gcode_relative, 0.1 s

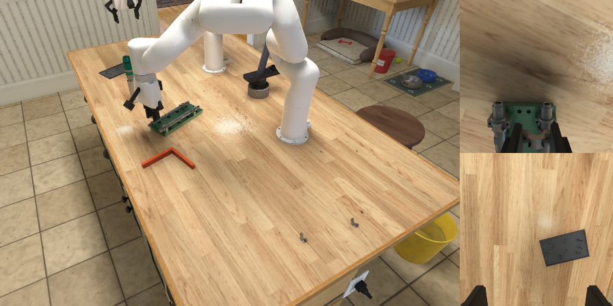R 422 -499 270, -1 0 -100, 100 9 -1, 89. L 517 39 85, -1 0 -100, 40 -92 0, 27. Camera 769 1074 771, -38 -65 -66, -87 50 0

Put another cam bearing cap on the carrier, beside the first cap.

T1 G91 G1 X0.1 Y0.1 Z0.0
T2 G91 G1 X-0.9 Y-3.5 Z-3.8 A-0.1 B0.1 C-0.2 S0.0
